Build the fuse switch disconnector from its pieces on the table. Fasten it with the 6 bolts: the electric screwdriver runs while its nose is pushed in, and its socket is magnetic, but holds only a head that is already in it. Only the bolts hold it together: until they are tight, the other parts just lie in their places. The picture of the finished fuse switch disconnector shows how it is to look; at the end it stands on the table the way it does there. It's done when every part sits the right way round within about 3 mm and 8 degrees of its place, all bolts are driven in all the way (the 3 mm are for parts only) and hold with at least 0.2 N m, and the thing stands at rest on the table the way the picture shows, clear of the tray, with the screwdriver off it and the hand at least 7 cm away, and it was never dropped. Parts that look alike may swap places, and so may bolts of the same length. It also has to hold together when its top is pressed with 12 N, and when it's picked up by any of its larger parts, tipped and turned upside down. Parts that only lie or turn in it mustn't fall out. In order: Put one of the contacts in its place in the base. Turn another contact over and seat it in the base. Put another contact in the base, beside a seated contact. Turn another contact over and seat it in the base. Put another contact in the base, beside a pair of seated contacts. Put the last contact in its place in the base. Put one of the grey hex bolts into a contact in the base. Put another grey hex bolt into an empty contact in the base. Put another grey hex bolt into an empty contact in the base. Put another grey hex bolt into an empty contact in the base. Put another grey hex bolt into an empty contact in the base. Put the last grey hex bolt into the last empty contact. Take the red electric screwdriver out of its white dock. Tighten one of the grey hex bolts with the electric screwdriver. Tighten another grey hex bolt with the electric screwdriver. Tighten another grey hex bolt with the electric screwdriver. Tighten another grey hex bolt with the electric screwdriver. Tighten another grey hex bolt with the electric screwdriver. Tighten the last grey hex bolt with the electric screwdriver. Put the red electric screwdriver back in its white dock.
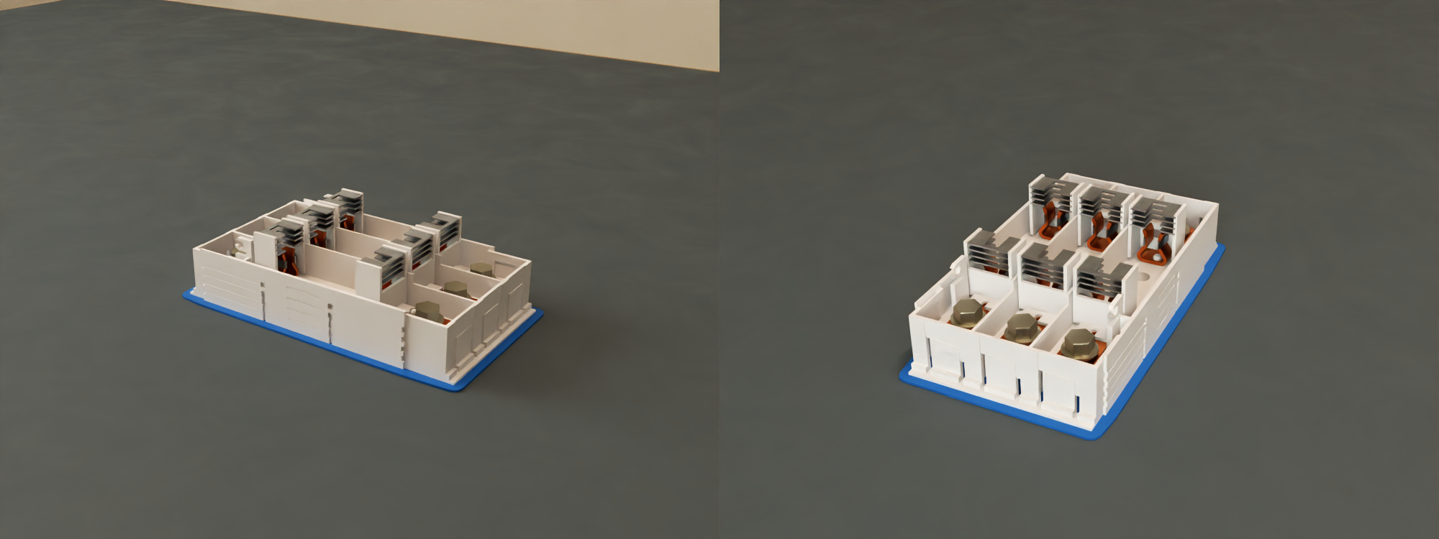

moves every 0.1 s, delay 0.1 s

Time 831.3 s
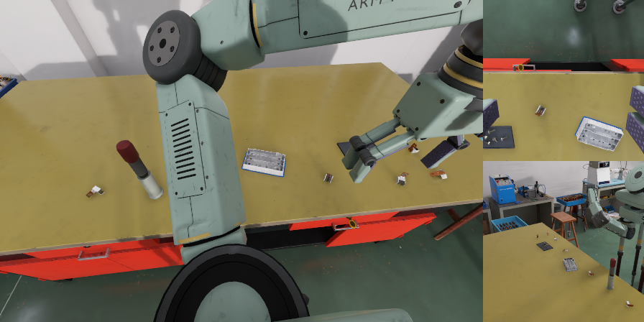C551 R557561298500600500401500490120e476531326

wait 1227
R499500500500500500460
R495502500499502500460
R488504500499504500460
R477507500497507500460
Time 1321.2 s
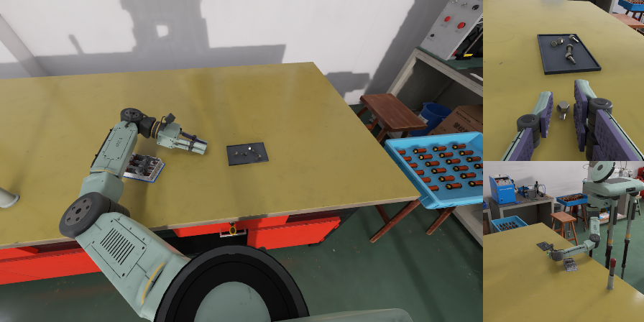C551 R460627375591540491493493400022e418598292

R501498499499491517500e486477482
R502497500499491517500
R502498500498491517500
R502498500498492517500
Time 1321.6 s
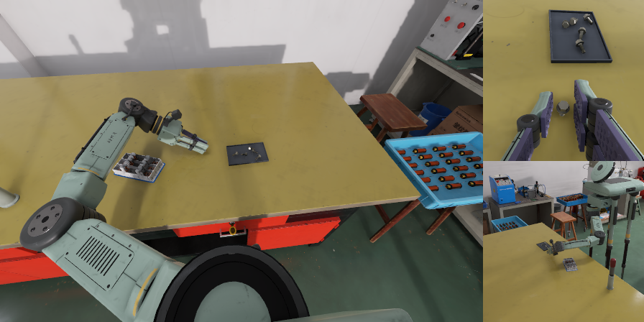C551 R461626375577563502509492401022e411587283

R502499500498492517500
R502499500498492517500
R502499500497492517500e499466499
R502499500497492517500
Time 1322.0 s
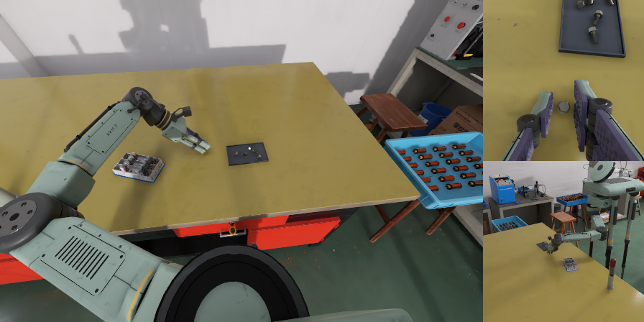C551 R462626375562578507521492402022e410579282

R502499500497493517500
R502501500496493517500
R503499501496493517500
R503500501496493517500e513466514
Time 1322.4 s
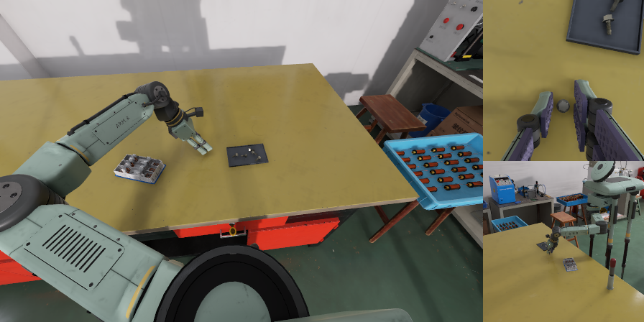C551 R463627375538592508534495406022e412564285

R503501501495493517500
R502501501495493516500
R502500501495494515500
R502501500495494514500
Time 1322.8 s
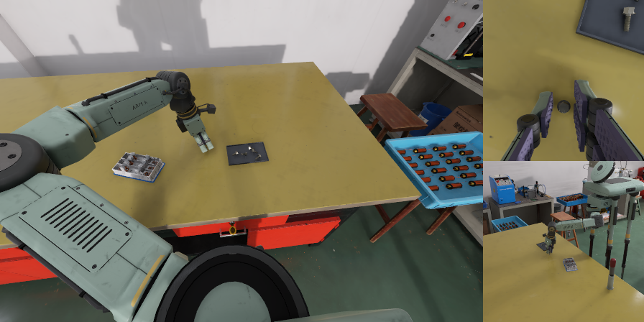C551 R464626376515599505544498410022e418551292

R502501500496496511500
R501500500498497508500
R500500500
hold
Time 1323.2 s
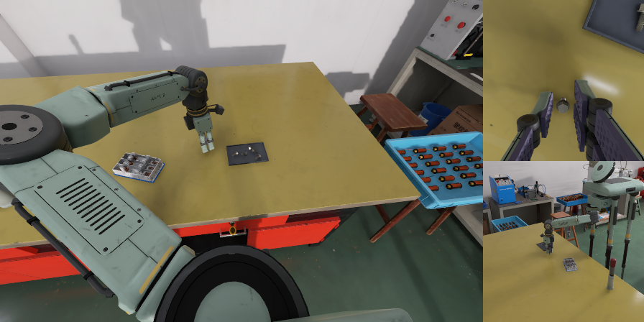C551 R464626376500600501549501413022e423547297

hold
hold
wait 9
R500500500500500500485
hold
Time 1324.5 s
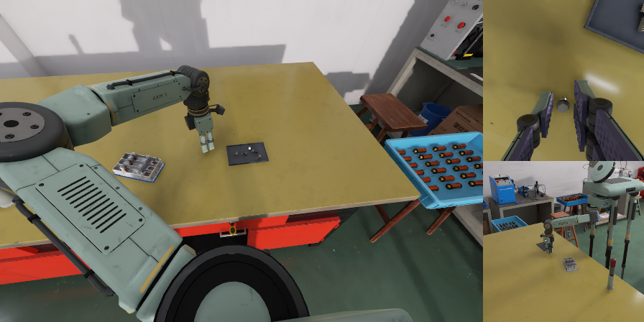C551 R464626376500600501549501413020e423547297

hold
hold
hold
hold
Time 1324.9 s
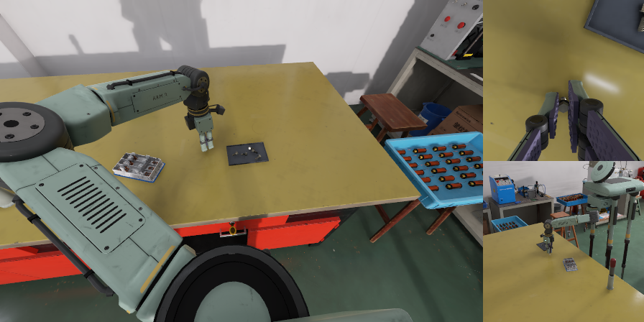C551 R464626376500600501549501413009e423547297

R500500500500500500497
R500500500500500500497
R500500500500500500497
R500500500500500500497
R500500500500500500497
R500500500500500500497
R500500500500500500497
R500500500500500500497
R500500500500500500497
R500500500500500500497
R500500500500500500497
R500500500500500500497
R500500500500500500497
R500500500500500500497
R500500500500500500497
R500500500500500500497
R500500500500500500497
R500500500500500500497
R500500500500500500497
R500500500500500500497
R500500500500500500497
R500500500500500500497
hold
R500500500500500500497
R500500500500500500497
R500500500500500500497
R500500500500500500497
R500500500500500500497
R500498500
R500495500499500500497
R501489500499500500497
R501483500500500500497
R499479500500501500497e498498497
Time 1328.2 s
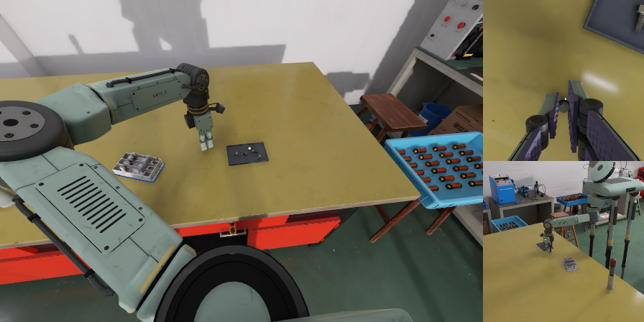C551 R465623376500600500549500413009e423545296

R496477498500502500500
R489478496500504500497
R480483492499508500500
R470488488499512500500
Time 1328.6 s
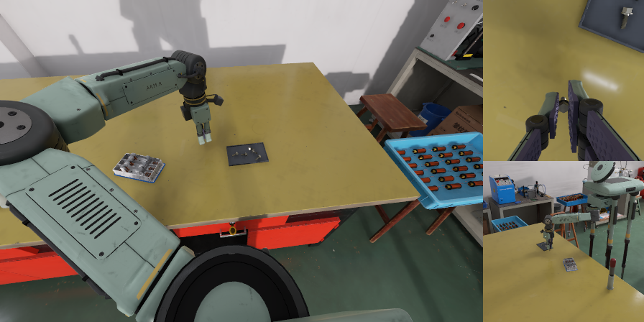C551 R462615375500600501545500411009e421545293

R462494484499515500500
R457497481500517500500
R455499479499518500500
R455501478499519500500e487507470
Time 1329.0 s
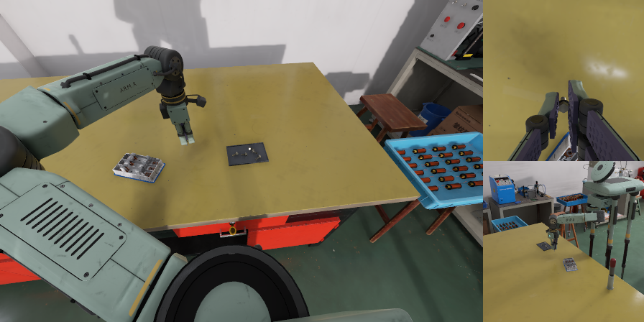C551 R446612368500600500525500403009e415547282

R454501478499519500500
R459504480499517500500
R466508484499514500500
R475513489499510500500e494507487
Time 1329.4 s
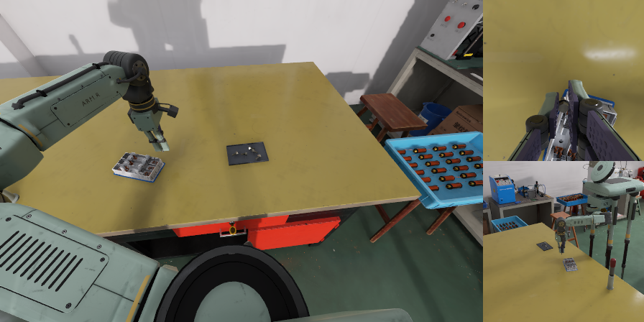C551 R428612360500600499500499400009e410551271

R485515493500506500500
R493514497
R498512499
R500507500
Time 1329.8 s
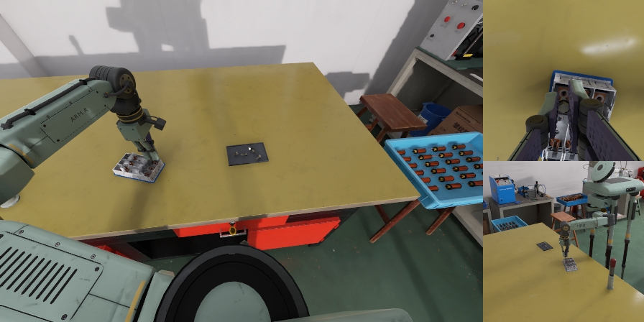C551 R423618357501600499492499400009e409553269

hold
R500501500
hold
hold
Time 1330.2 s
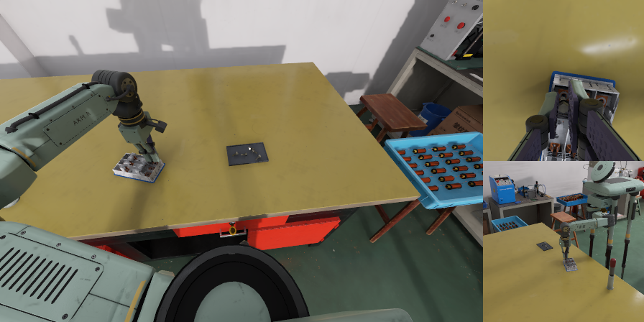C551 R423620357500600499492499400009e408554269

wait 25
R500501500
R500503500
R500505500
R500504500
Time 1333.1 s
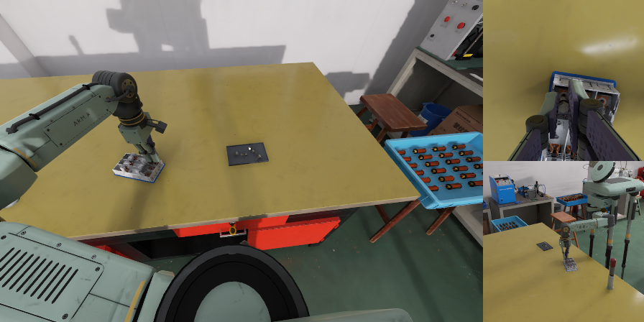C551 R422621357500600499492499400009e408555269

R500503500
R500502499
R500502499
hold
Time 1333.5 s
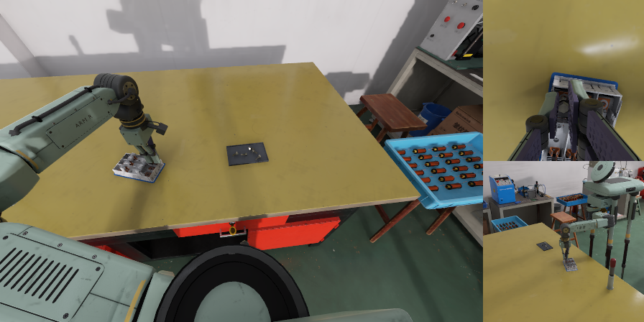C551 R422622357500600499492499400009e408555269

R500501500
R500502500
R500503500
R500504500
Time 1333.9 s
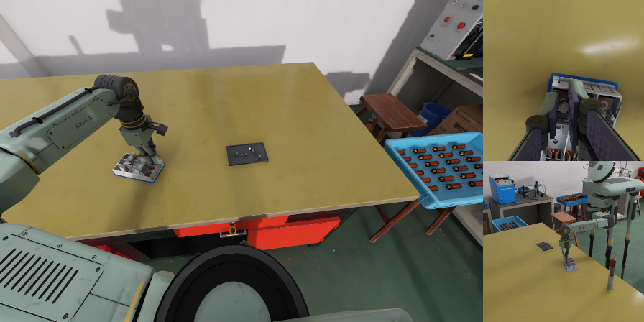C551 R422623357500600499492499400009e408556269

R500503500
R500502500
R500501500500501500497
R500501500499501500497
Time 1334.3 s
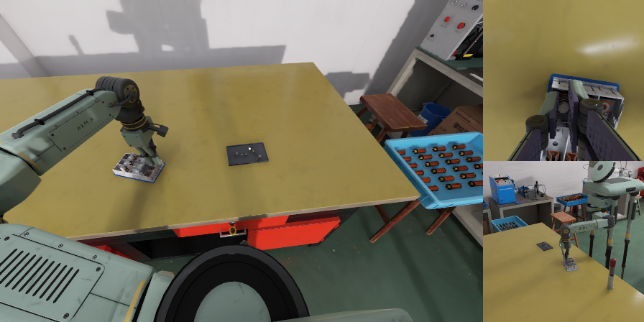C551 R422624357500600499492499400009e408556269

R500500500500500500500
hold
hold
hold
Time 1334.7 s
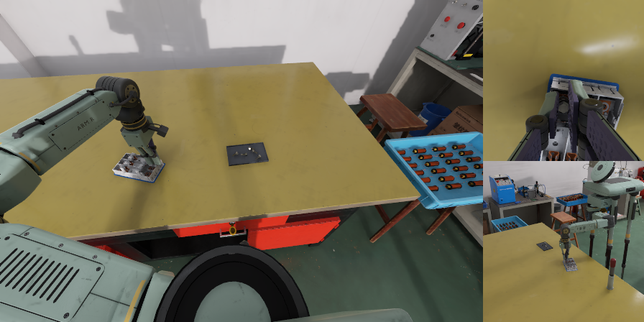C551 R422624357500600499492499400009e408556269

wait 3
R500500500500500500515
R500501500500500500507
hold
hold
